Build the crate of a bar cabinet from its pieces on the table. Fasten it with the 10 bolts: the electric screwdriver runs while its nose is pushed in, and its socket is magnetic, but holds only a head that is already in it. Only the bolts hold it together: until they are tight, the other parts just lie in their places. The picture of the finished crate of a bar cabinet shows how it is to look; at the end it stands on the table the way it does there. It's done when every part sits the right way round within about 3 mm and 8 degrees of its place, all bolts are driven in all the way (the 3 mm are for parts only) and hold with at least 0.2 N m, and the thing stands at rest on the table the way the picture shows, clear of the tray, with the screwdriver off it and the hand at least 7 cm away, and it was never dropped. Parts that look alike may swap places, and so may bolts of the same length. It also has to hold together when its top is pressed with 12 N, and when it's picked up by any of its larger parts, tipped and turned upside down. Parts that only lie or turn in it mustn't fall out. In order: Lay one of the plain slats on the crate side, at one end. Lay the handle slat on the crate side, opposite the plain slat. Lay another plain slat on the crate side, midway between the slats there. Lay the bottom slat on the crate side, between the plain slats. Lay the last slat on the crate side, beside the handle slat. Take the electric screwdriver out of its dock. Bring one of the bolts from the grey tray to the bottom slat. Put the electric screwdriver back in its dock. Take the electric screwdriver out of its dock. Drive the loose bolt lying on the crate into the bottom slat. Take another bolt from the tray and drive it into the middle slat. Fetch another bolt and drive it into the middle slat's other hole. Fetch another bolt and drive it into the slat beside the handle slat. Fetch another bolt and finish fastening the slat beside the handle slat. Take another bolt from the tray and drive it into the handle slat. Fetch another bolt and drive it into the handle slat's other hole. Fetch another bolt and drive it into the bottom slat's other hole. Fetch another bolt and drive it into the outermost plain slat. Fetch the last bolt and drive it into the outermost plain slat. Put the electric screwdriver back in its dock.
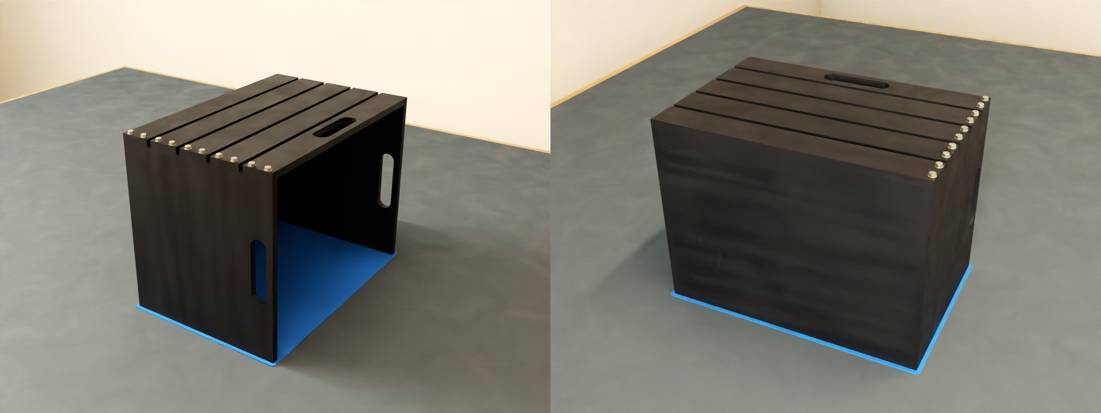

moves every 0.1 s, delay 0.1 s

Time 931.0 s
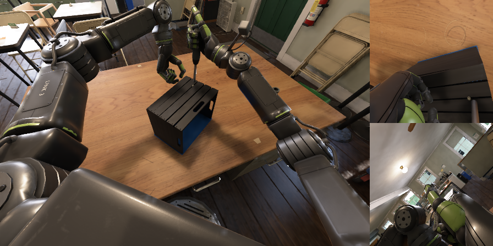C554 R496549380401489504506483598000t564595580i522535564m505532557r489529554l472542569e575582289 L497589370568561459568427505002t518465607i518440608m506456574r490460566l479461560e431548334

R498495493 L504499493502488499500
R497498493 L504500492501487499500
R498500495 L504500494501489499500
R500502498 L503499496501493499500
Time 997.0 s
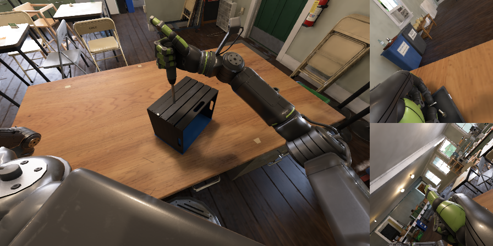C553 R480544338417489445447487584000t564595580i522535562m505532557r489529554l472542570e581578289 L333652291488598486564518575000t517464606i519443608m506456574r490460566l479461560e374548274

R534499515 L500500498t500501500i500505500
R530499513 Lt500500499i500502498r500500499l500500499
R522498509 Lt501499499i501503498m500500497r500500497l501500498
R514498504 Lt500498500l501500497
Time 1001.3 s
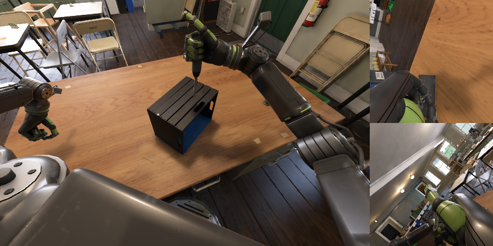C553 R498544346417489445446487583000t564595580i522535562m505532557r489529554l472542570e585577288 L363628326526588460596479517000t518462606i519449608m506456567r490459560l479460555e375549277

L534487528497520485500
L534489527497521485500
L534490526497521485500
L535490524497521486500
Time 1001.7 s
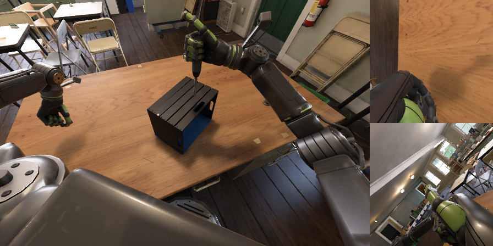C554 R498544346417489445446487583000t564595580i522535562m505532557r489529554l472542570e585577288 L377623338530579447590458489000t518462606i519449608m506456567r490459560l479460555e377551285

L536490521498521486500
L535491521498521486500
L534491521498521486500
L534491521499522487500
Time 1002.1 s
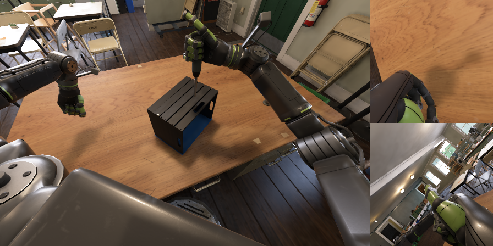C554 R498544346417489445446487583000t564595580i522535562m505532557r489529554l472542570e584577288 L392619347527570434572440465000t518462606i519449608m506456567r490459560l479460555e381554295

L534490520499522487500
L535490518499522487500
L535489516500522487500
L535488515500522487500
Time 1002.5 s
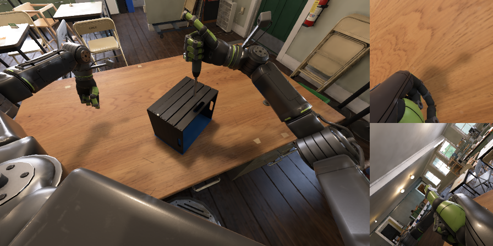C554 R498544346417489445446487583000t564595580i522535562m505532557r489529554l472542570e584577288 L406615356517565426544428447000t518462606i519449608m506456567r490459560l479460555e387557304

L534487514501522487500e516499519
L534487513501522488500
L533487513501522488500
L533487512501522488500
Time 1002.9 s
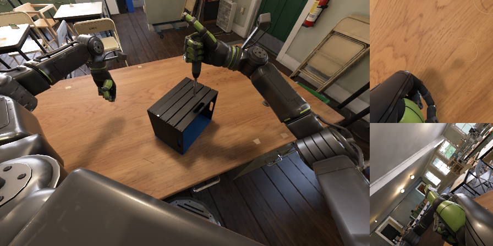C554 R498545346417489445446487583000t564595580i522535562m505532557r489529554l472542570e584578288 L420611362503563423510423437000t518462606i519449608m506456567r490459560l479460555e394558312

L532486511502522488500
L533486511502522488500
L534486510502522488500e521497517
L534486509503522488500
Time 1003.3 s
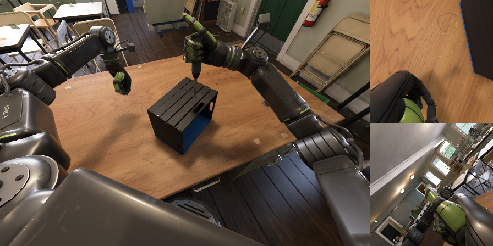C554 R497545346417489445446487583000t564595580i522535562m505532557r489529554l472542570e584578288 L434606368489566425476425438000t518462606i519449608m506456567r490459560l479460555e402558319

L534486508503523488500
L533486507503522488500
L534486507503522488500
L534488507504522488500
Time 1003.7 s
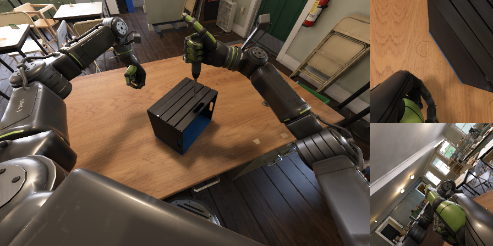C554 R497545346417489445446487583000t564595580i522535562m505532557r489529554l472542570e584578287 L447601372478572434444435449000t518462606i519449608m506456567r490459560l479460555e410557325

L534489506504522488500
L533490504505522488500
L532491503505522488500
L531493502505522488500
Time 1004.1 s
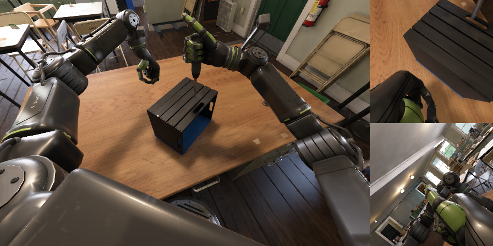C554 R497545346417489445446487583000t564595580i522535562m505532557r489529554l472542570e584578287 L461597376471580448419450469000t518462606i519449608m506456567r490459560l479460555e420557330

L531494501505522488500
L532495499506522488500t500498499e519498507
L532496499506522488500
L533497499507521488500
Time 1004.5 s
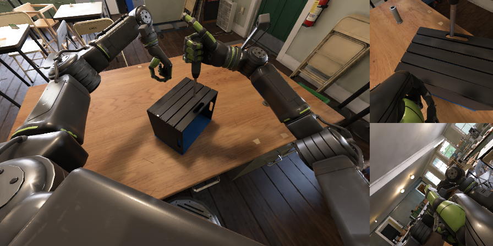C554 R497545346417489445446487583000t564595580i522535562m505532557r489529554l472542570e584578287 L475595377471589464406467495000t518462606i519449608m506456567r490459560l479460555e428557333

L534498498506521488500
L534498497506521488500
L534498497507521487500i500503499
L534497496507522487500
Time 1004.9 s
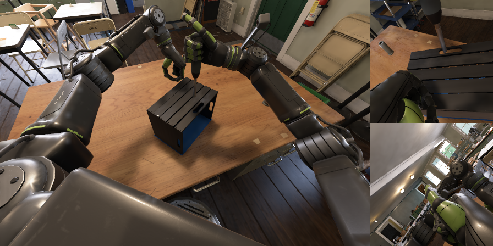C554 R497545346417489445446487583000t564595580i522535562m505532557r489529554l472542570e584578287 L489595378479596481404484523000t517462606i519449608m506456567r490459560l479460555e436558335

L533497495507521487500
L532499494507520488500
L529502495507518489500
L522506496505513491500
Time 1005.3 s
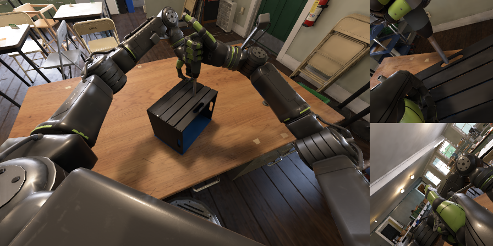C554 R497545346417489445446487583000t564595580i522535562m505532557r489529554l472542570e584578287 L504595377494600495414497551000t517462606i519449608m506456567r490459560l479460555e445560336

L514510496503508494500
L507511497502504497500
L502509498
L500505499500500500500
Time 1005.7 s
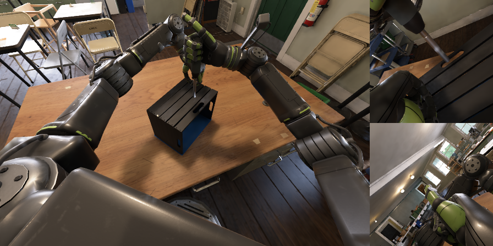C554 R497545346417489445446487583000t564595580i522535562m505532557r489529554l472542570e584578287 L509600377501600500420501560000t517462606i519449608m506456567r490459560l479460555e448562335

hold
hold
hold
hold
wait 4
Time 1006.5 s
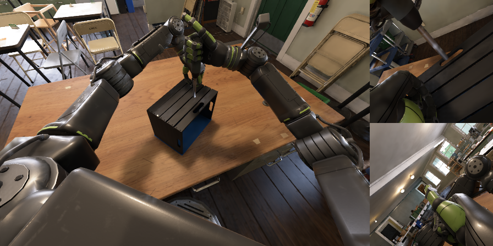C554 R497545346417489445446487583000t564595580i522535562m505532557r489529554l472542570e584578287 L509601377501600499420501560000t517462606i519449608m506456567r490459560l479460555e449563335

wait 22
L500499498
L500501498500500501500
L500503499
L501505499
L501506499501501501500
L501505498
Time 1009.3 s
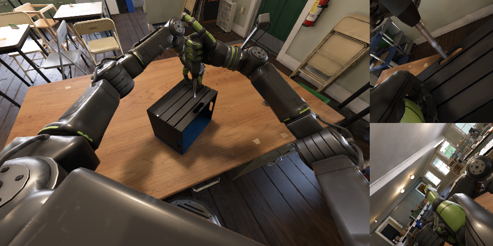C554 R497545346417489445446487583000t564595580i522535562m505532557r489529554l472542570e584578288 L509602377500600499420501560000t517462606i519449608m506456567r490459560l479460555e449564335

L501503498
hold
hold
hold
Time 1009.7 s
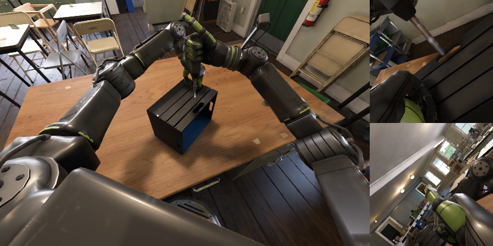C554 R497545346417489445446487583000t564595580i522535562m505532557r489529554l472542570e584578288 L509604377500600500421500561000t517462606i519449608m506456567r490459560l479460555e450564335

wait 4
L500500498
hold
hold
hold
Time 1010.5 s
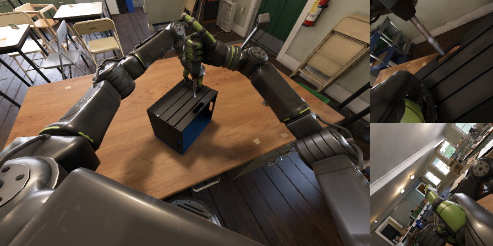C554 R497545346417489445446487583000t564595580i522535562m505532557r489529554l472542570e584578288 L509604377500600500421500561000t517462606i519449608m506456567r490459560l479460555e450564335

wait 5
Li500502499
Lt500499500i500501500
Lt500501500i500499500
Lt500503500i500497500
Lt500506500i499495500
Li498490500m500500502r500500502l500500502
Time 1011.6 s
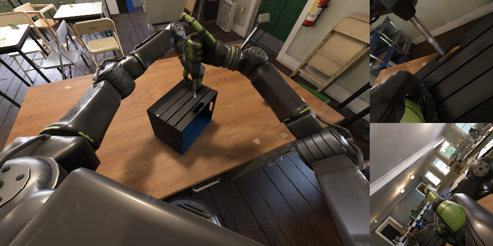C554 R497545346417489445446487583000t564595580i522535562m505532557r489529554l472542570e584578288 L509604377500600500421500561000t517463606i519449607m506456567r490459560l479460555e450564335

Lt500501500i498490501m500500505r500501503
Li499491501m500500505l500500503
Lm500501503r500501503
Lm500500502r500500502
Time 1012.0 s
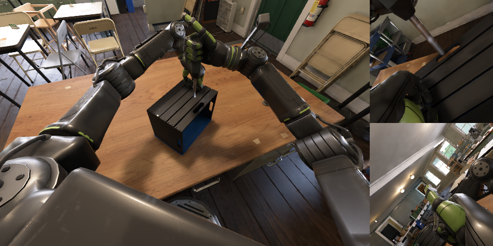C554 R497545346417489445446487583000t564595580i522535562m505532557r489529554l472542570e584578288 L509604377500600500421500561004t517466606i518439607m506457571r490460563l479460557e450564335

Lm500500502r500500502l500501501
Li499500501l500501502
Lr500500501
L501496498i499501502
R501499499 L500492499i500501501
R500499504501503500500 L497485502502498501500i500502500
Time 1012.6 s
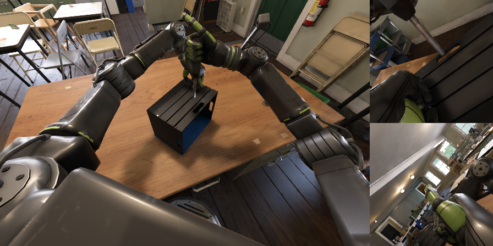C554 R497545346417489445446487583000t564595580i522535562m505532557r489529554l472542570e584578288 L509604377500600500421500561004t517466606i518437608m506457574r490460566l479461560e450564335

R500499509501507500500 L493479505503496502500i500503499
R500498518501513500500 L486474513507493504500
R500498527502518499500 L480474520510490507500
R499498533502521499500 L476480525512487508500
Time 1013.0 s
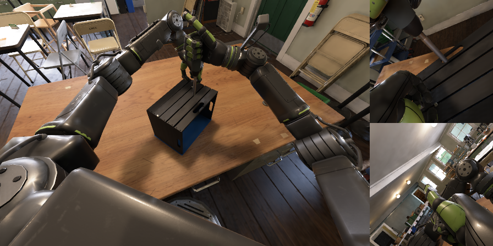C554 R497545351412489454455486588000t564595580i522535562m505532557r489529554l472542570e583578287 L506597381496600505417494556003t517466606i518440608m506457574r490460566l479461560e447560336

R498499535502522500500 L474491527513486509500
R498501533501521500500 L474503527513486509500
R498504529501519499500 L475513525513487508500
R498506522501515499500 L481515519510490507500
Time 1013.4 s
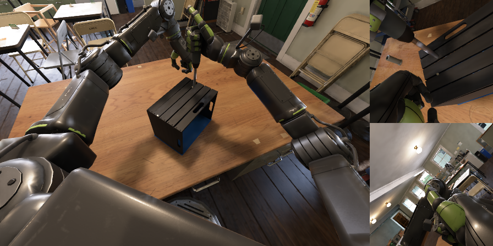C554 R496546367402490482483484597000t564595580i522535562m505532557r489529554l472542570e581578288 L494592394481596520410475536002t517466606i518440608m506457574r490460566l479461560e442555336

R497507516501512500500 L488511512507494505500e495500499
R498506510501508500500e495500502 L495505505504497502500
R499504505500505499500
R500499502500503499500
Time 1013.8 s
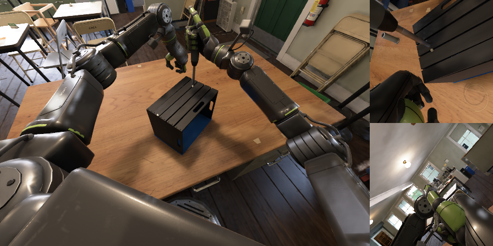C554 R494549376400490499501483599000t564595580i522535562m505532557r489529554l472542570e579578289 L488597400472592528409465523002t517466606i518440608m506457574r490460566l479461560e439555335

hold
hold
hold
hold
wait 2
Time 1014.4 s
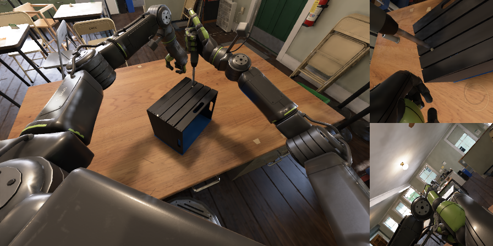C554 R494550377400491502503483599000t564595580i522535562m505532557r489529554l472542570e579578289 L488598400472592528409465523002t517466606i518440608m506457574r490460566l479461560e438555335

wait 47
R501499498
R500501498
R500503499
R499504499
R500505499
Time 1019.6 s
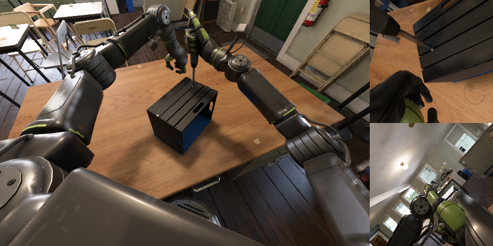C554 R494551377400491502503483599000t564595580i522535562m505532557r489529554l472542570e579579289 L488598400472592528409465523002t517466606i518440608m506457574r490460566l479461560e438555335

R500503498
R501502498
R500500498
R500500498
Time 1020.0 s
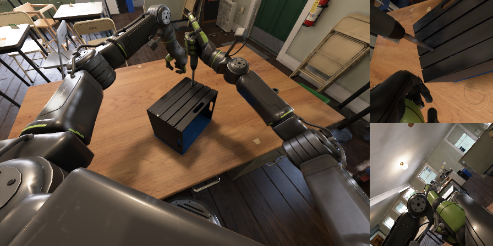C554 R494553377400491502503483599000t564595580i522535562m505532557r489529554l472542570e578581289 L488598400472592528409465523002t517466606i518440608m506457574r490460566l479461560e439555335

hold
hold
hold
hold
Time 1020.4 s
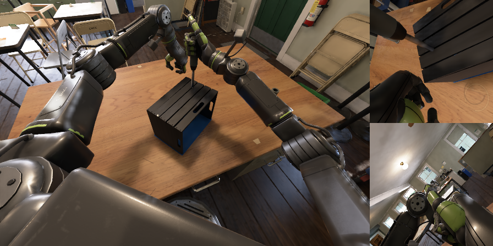C554 R494554377400491502503483599000t564595580i522535562m505532557r489529554l472542570e578581289 L488598401472592528409465523002t517466606i518440608m506457574r490460566l479461560e439555335

hold
hold
hold
hold
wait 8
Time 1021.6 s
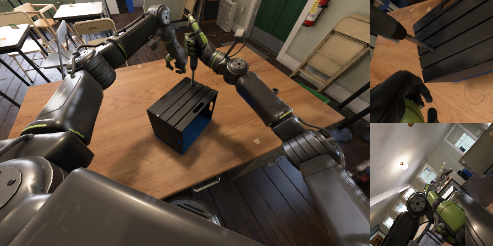C554 R494554377400491502503483599000t564595580i522535562m505532557r489529554l472542570e578581289 L488598401472592528409465523002t517466606i518440608m506457574r490460566l479461560e439555335

hold
hold
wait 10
R501499498
R501500498500500500500
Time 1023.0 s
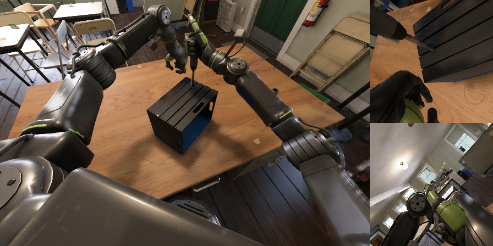C554 R494554377400491502503483599000t564595580i522535562m505532557r489529554l472542570e578581289 L488598401472592528409465523002t517466606i518440608m506457574r490460566l479461560e439555335

R501501498500500501500
R501503498
R501504498
hold
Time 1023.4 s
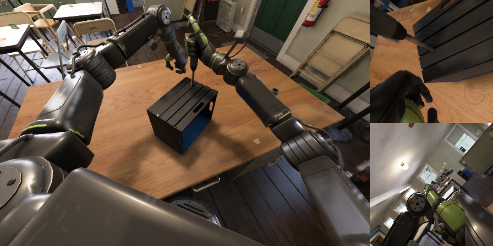C554 R494554377401490502503483599000t564595580i522535562m506532557r489529554l472542570e577582289 L488598401472592528409465523002t517466606i518440608m506457574r490460566l479461560e439555335

hold
hold
hold
hold
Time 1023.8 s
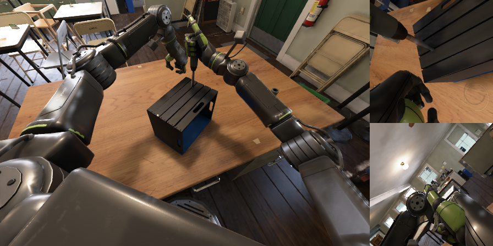C554 R494554377400491501503483599000t564595580i522535562m506532557r489529554l472542570e577582289 L488598401472592528409465523002t517466606i518440608m506457574r490460566l479461560e439555336

hold
R501501499
R501500499
R501499499
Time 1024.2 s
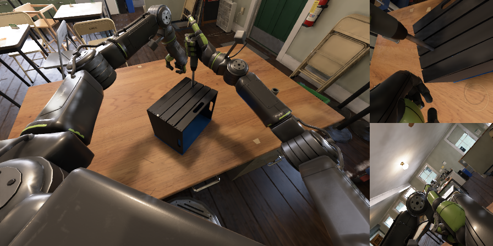C554 R494554377400491501503483599000t564595580i522535562m506532557r489529554l472542570e577582289 L488598401472592528409465523002t517466606i518440608m506457574r490460566l479461560e439555336

R501499499500500500500
hold
hold
hold
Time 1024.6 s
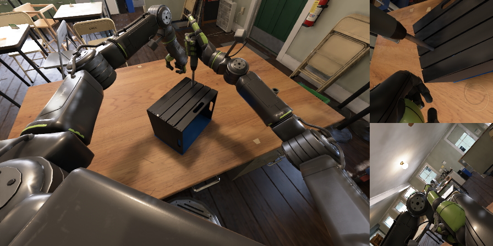C554 R494554377400491501503483599000t564595580i522535562m506532557r489529554l472542570e578581289 L488598401472592528409465523002t517466606i518440608m506457574r490460566l479461560e439555335

hold
hold
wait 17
L500498498
R501497498 L497498492498500500500
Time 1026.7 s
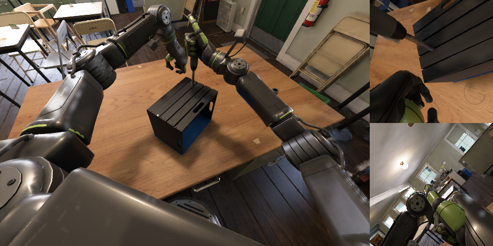C554 R494554377400491501503483599000t564595580i522535562m506532557r489529554l472542570e578581289 L488598401472592528409465523002t517466606i518440608m506457574r490460566l479461560e439555335

R500493498 L492497485495500498500
R499487496 L485496474490500496500
R496482492501498500500 L477494463486500495500
R492484483500495500500 L473493455483501494500
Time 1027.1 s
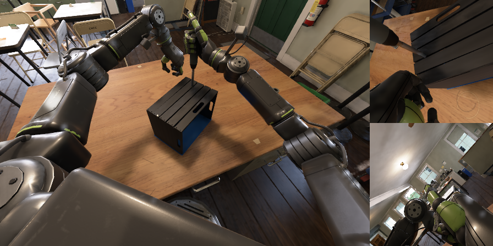C554 R493551377400490501503484599000t564595580i522535562m506532557r489529554l472542570e578580289 L483597392476595519408471526002t517466606i518440608m506457574r490460566l479461560e433557334

R488488473500492499500 L472493451482501493500
R484492466500489499500 L473494451482501494500
R481494463500486500500 L476495455482501494500
R479497461500486500500e498504499 L482496465485501495500
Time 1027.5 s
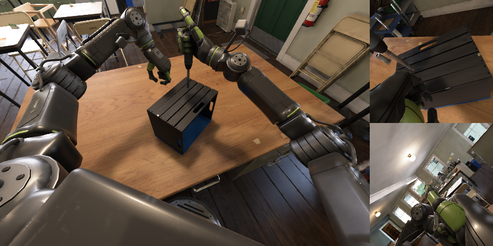C554 R488547365401491488490484598000t564595580i522535562m506532557r489529554l472542570e581578289 L472595372485599495406487533002t517466606i518440608m506457574r490460566l479461560e417561328

R478498459500486500500 L487497476490500497500
R479497459500485500500 L494497487494500498500
R480496459501485500500e495502501
R481496461501486500500 L501499498
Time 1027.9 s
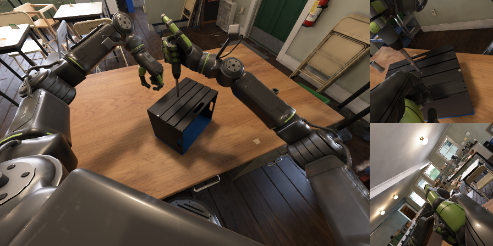C554 R478546348406490467469484594000t564595580i522535562m506532557r489529554l472542570e581580288 L467594363489598482406496534002t517466606i518440608m506457574r490460566l479461560e410563324

R482498464500488499500
R483501468500489499500
R486503474501491500500
R489504479501493500500
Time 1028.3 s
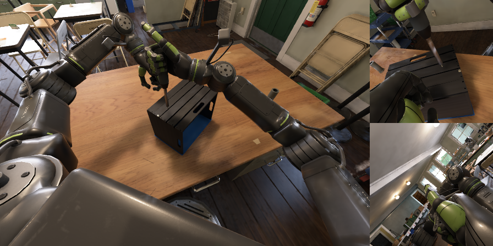C554 R471547333413490452454484587000t564595580i522535562m506532557r489529554l472542570e579581288 L467594363489598482406496535002t517466606i518440608m506457574r490460566l479461560e410563324

R490504481500494500500
R492504484500495499500
R495502489501496499500e496500501
R498500494
